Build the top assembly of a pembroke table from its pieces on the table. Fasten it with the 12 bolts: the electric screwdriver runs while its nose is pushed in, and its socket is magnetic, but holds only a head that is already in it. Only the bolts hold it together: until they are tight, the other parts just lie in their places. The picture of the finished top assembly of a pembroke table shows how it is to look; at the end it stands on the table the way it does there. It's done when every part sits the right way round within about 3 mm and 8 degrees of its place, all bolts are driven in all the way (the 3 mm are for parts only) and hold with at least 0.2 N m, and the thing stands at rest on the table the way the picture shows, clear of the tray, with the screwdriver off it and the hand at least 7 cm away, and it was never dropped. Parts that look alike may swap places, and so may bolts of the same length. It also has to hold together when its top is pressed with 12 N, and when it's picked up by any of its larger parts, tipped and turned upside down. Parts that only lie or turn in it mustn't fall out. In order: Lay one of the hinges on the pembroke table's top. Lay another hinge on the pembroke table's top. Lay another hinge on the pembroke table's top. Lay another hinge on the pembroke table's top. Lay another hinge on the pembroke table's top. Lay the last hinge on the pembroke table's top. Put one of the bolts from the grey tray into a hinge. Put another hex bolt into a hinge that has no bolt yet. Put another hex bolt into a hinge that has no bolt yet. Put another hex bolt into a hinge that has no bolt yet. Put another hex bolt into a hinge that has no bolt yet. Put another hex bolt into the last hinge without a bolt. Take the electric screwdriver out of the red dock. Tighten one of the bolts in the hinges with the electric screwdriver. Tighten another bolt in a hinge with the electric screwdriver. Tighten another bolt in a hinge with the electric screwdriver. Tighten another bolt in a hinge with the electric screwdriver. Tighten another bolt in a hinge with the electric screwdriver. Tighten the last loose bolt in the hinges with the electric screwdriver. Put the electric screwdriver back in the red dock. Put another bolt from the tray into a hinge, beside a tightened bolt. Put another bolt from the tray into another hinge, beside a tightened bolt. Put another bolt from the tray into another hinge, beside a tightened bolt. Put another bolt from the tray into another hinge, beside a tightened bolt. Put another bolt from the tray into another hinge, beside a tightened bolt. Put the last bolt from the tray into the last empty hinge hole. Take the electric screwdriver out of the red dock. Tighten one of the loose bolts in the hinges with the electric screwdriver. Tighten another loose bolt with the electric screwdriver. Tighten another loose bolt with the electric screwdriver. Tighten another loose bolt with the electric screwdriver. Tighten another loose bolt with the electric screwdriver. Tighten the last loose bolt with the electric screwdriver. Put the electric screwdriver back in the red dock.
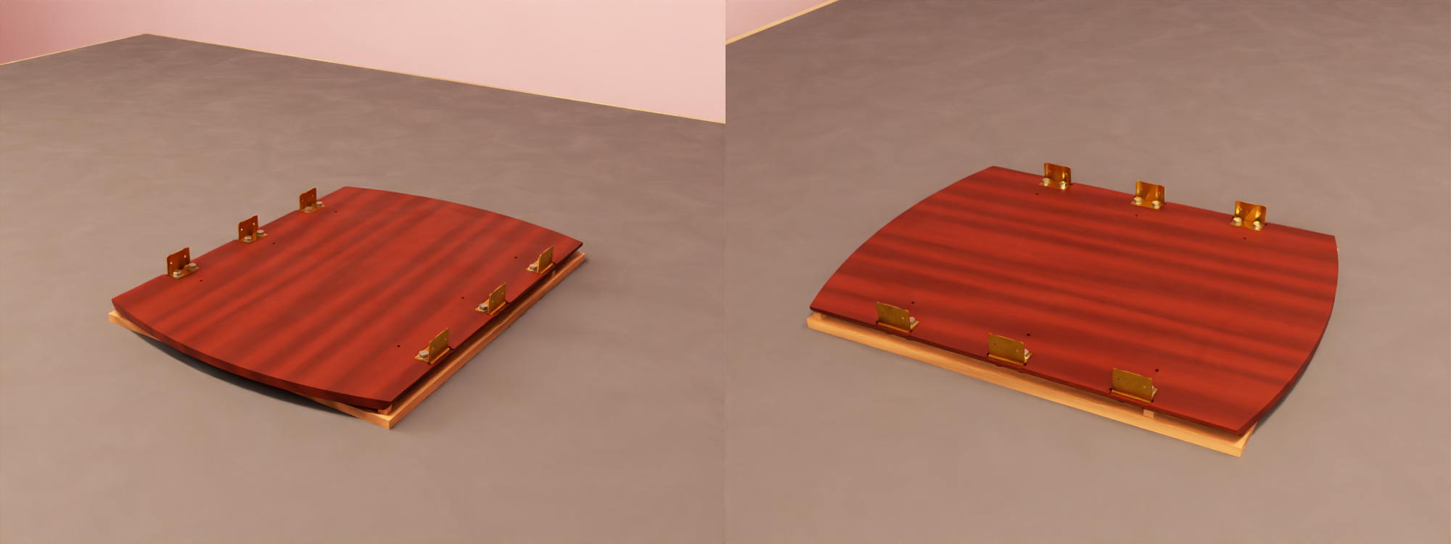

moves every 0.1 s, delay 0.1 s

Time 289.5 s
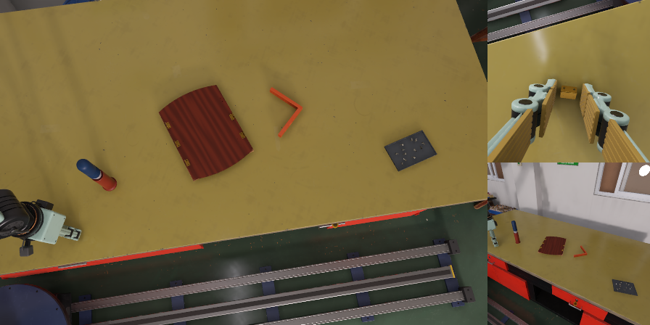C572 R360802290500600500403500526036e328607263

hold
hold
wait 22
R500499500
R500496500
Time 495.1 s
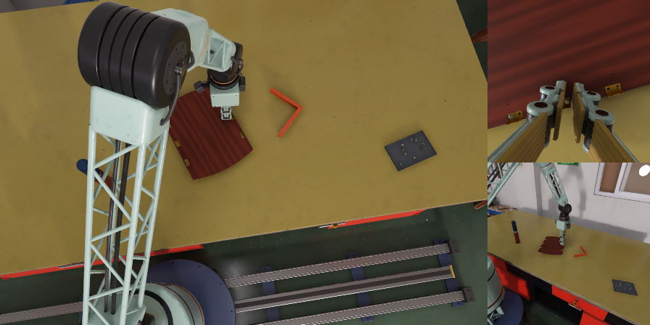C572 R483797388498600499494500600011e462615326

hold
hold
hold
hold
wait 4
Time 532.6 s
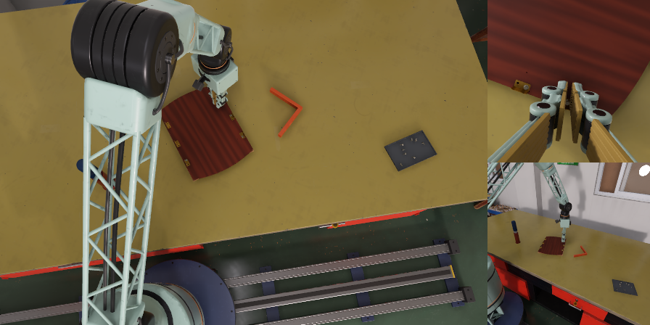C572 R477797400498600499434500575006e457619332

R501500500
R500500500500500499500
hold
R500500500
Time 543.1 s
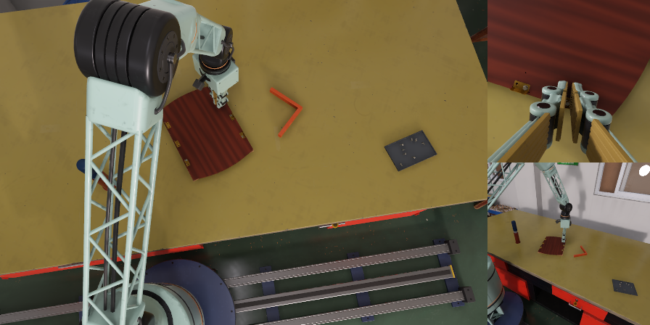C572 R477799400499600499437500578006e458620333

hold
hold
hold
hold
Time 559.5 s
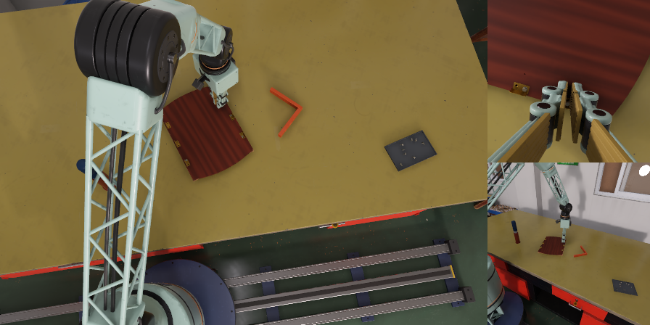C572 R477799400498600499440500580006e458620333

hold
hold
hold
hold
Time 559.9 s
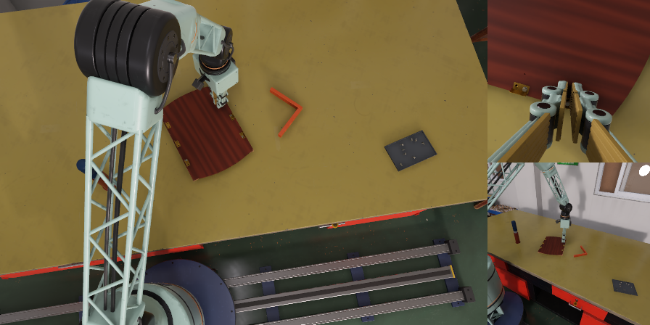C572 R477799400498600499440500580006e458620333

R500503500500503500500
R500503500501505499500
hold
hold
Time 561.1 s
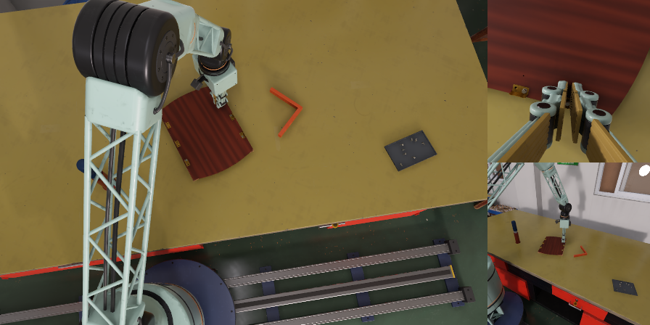C572 R477799401499600500443500582006e457620333

hold
hold
hold
hold
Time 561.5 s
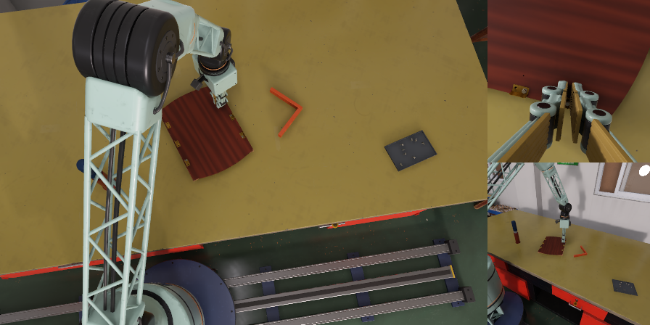C572 R477799401499600500443500582006e457620333

hold
hold
hold
hold
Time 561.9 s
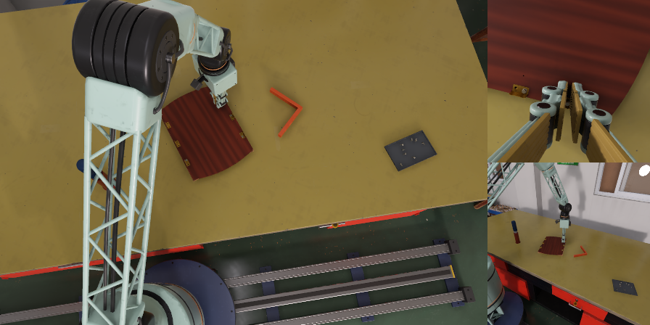C572 R477799401499600500443500582006e457620333

hold
hold
hold
hold
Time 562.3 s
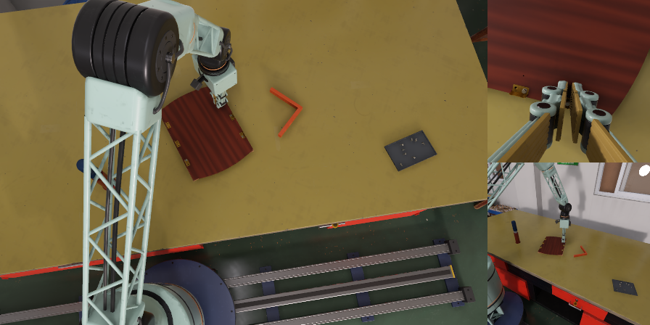C572 R477799401499600500443500582006e457620333

hold
hold
hold
hold
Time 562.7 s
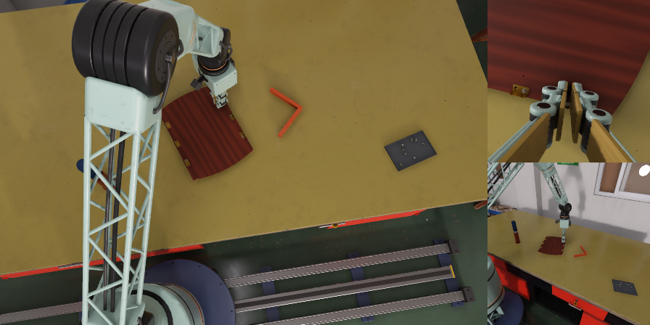C572 R477799401499600500443500582006e457620333

hold
hold
hold
hold
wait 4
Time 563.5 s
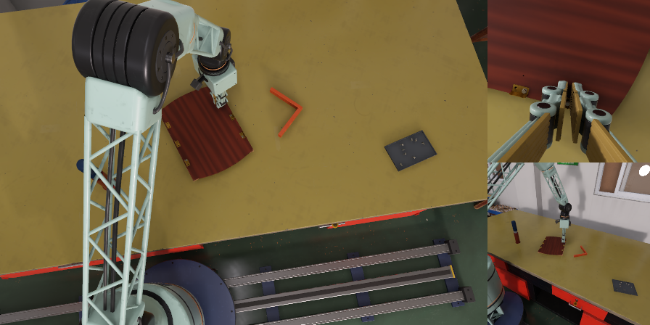C572 R477799401499600500443500582006e457620333

hold
hold
hold
hold
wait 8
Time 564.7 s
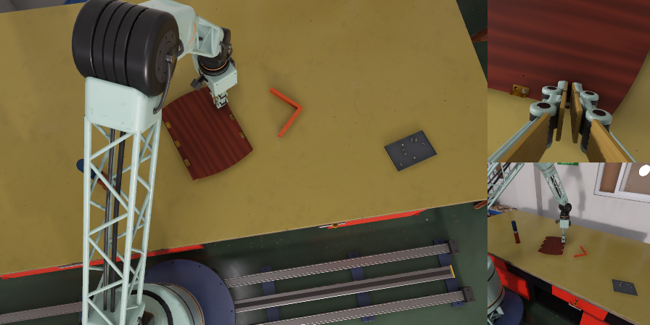C572 R477799401499600500443500582006e457620333

hold
hold
hold
hold
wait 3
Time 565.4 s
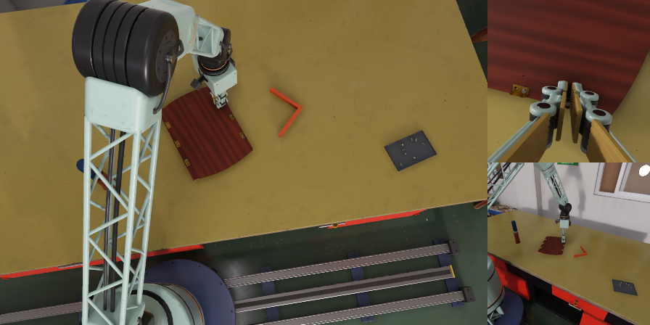C572 R477799401499600500443500582006e457620333

hold
hold
hold
hold
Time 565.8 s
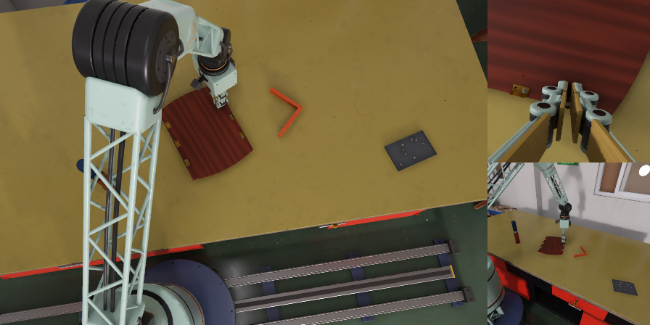C572 R477799401499600500443500582006e457620333

hold
hold
hold
hold
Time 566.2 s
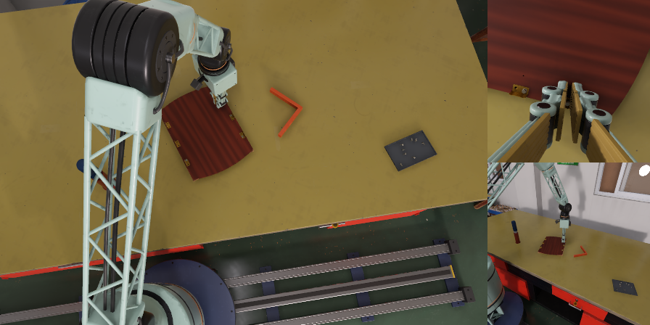C572 R477799401499600500443500582006e457620333

hold
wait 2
R500503500500499500500
R500503500500498499500
R500502500501497499500
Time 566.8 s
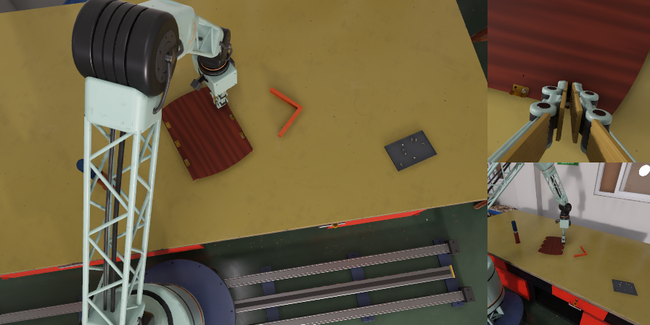C572 R477799401500600500443500582006e457620333

hold
R500503500500499500500
hold
hold
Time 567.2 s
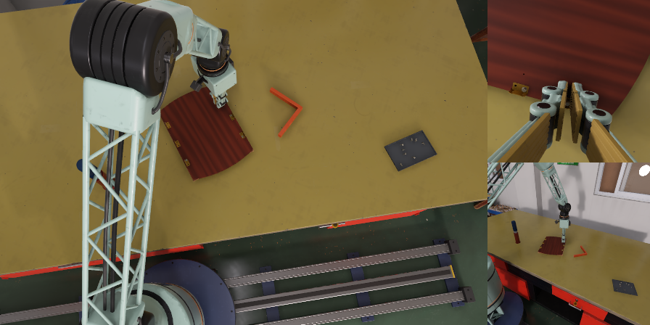C572 R477799401501600501441500580006e457619332

hold
hold
hold
hold
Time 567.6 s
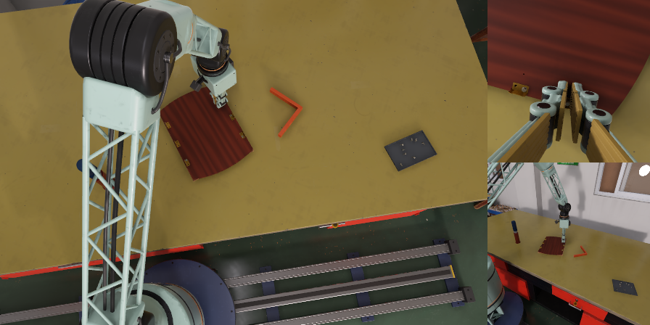C572 R477799401501600501441500580006e457619332

hold
hold
hold
hold
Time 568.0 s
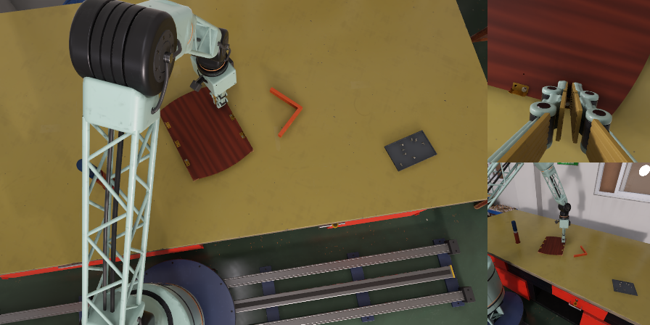C572 R477799401501600501441500580006e456619332

hold
hold
hold
hold
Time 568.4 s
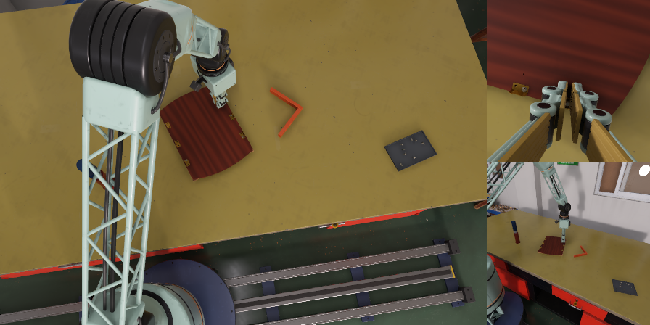C572 R477799401501600501441500580006e456619332

hold
hold
hold
hold
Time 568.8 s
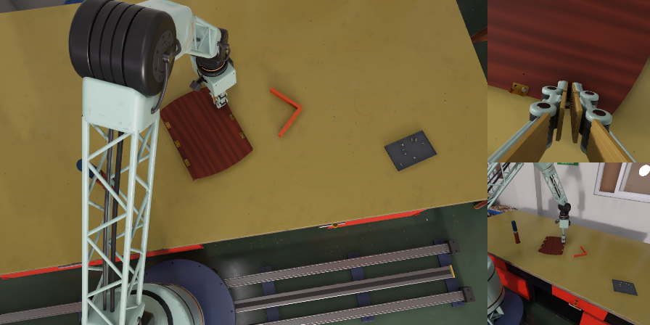C572 R477799401501600501441500580006e456619332

hold
hold
hold
hold
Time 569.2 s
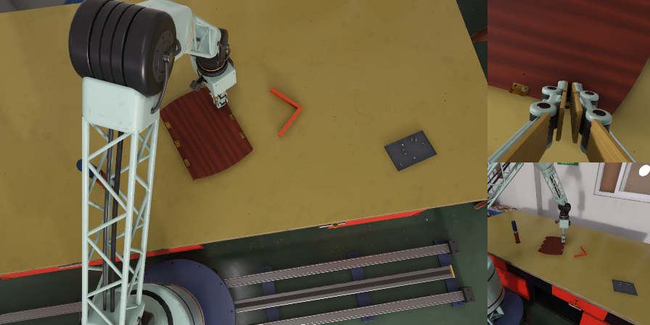C572 R477799401501600501441500580006e456619333

hold
hold
hold
hold
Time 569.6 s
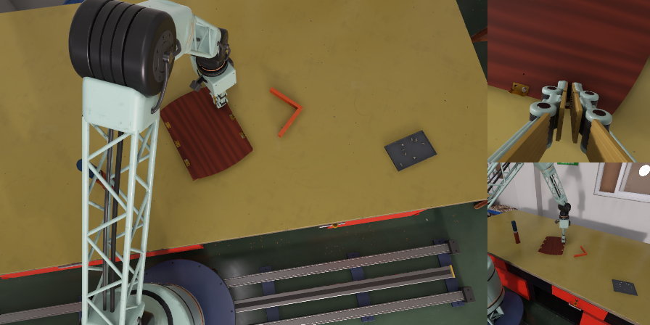C572 R477799401501600501441500580006e456619332

hold
hold
hold
hold
hold
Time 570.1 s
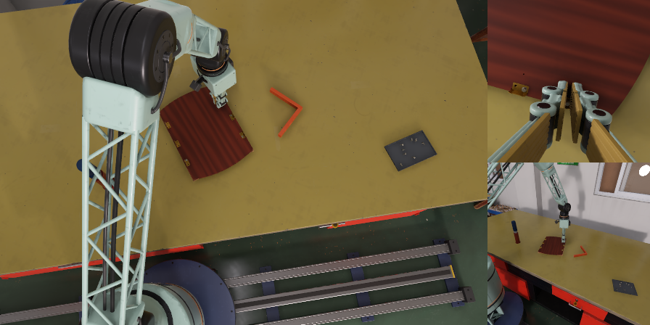C572 R477799401501600501441500580006e456619332

hold
hold
hold
hold
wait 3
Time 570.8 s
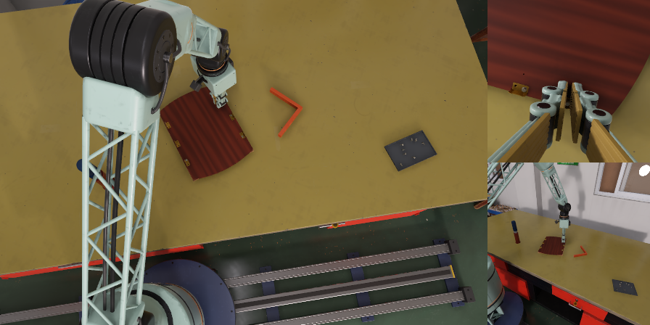C572 R477799401501600501441500580006e456619332

hold
hold
hold
hold
hold
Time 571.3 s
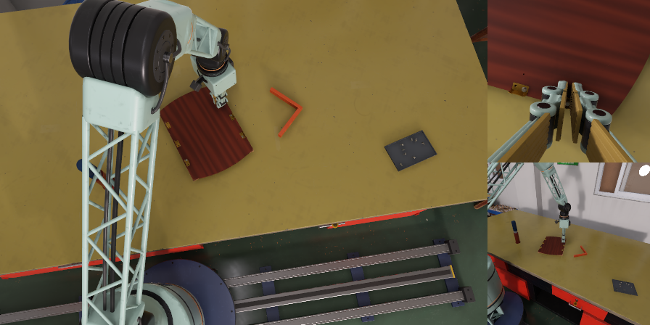C572 R477799401501600501441500580006e456619332

hold
hold
hold
hold
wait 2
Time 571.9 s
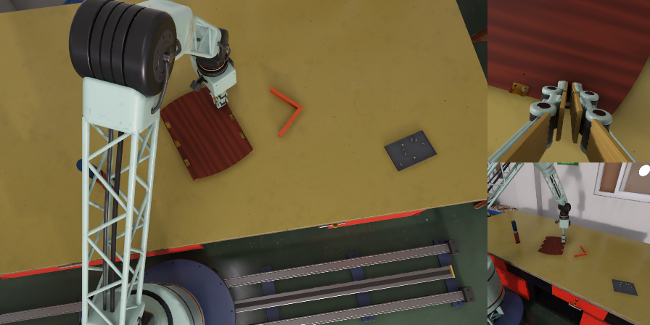C572 R477799401501600501441500580006e456619332

hold
hold
hold
hold
hold
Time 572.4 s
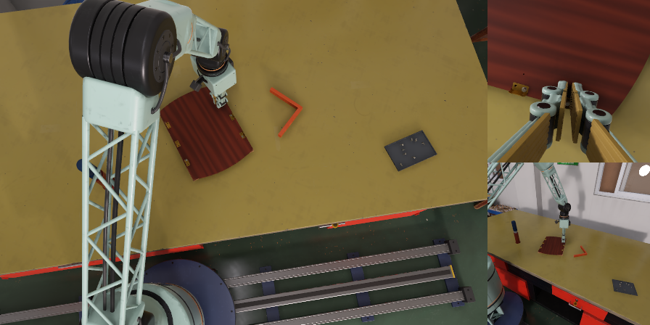C572 R477799401501600501441500580006e456619332

hold
hold
hold
hold
